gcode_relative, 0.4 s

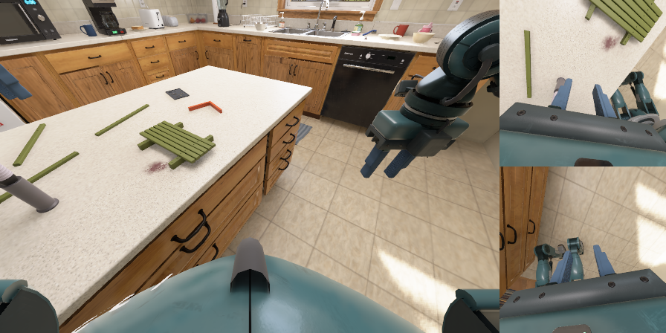R 345 -264 176, 0 1 -100, 0 -100 -1, 40. L 472 501 283, 2 -14 -99, -31 -94 13, 40. Base. Head 0 45. Camera 111 0 422, 71 0 -71, 0 -100 0

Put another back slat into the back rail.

T2 G91 G1 X-18.0 Y79.5 Z-43.3 A1.4 B-0.6 C0.2 S39.9
